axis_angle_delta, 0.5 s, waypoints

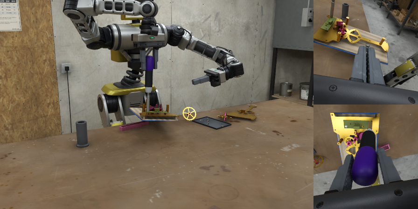R 472 -147 278, 1 -1 -100, 0 -100 1, 38. L 407 112 183, -17 -96 -21, -99 17 0, 2. Base. Camera 1568 -702 450, -85 46 -25, 47 88 -1

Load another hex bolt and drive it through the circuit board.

right position: 0.3 -4.6 -0.6; rotation: 0.47 0.88 0.00 1.1; gripper: 2.8
left position: 0.0 0.2 0.2; rotation: -0.58 -0.39 -0.72 0.1; gripper: 0.4
base: 0.0 0.0 0.0
